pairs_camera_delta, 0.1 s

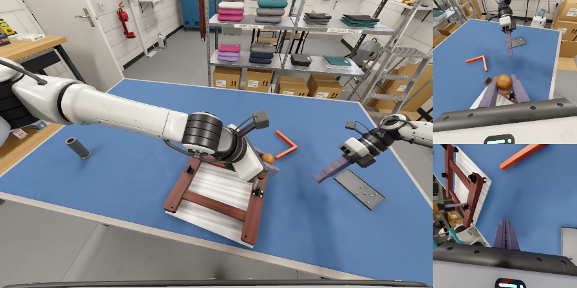R 373 125 565, -59 68 44, 78 35 52, 2. L 151 58 442, 68 29 68, 32 71 -63, 35. Base. Camera 578, 0 -66 -75

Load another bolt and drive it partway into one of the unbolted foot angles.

R: position x=-22 y=-2 z=-3 rotation rx=-9.5 ry=+8.7 rz=+7.6 grip=-2 | L: position x=+0 y=+4 z=+4 rotation rx=+0.0 ry=-0.2 rz=+0.1 grip=-35
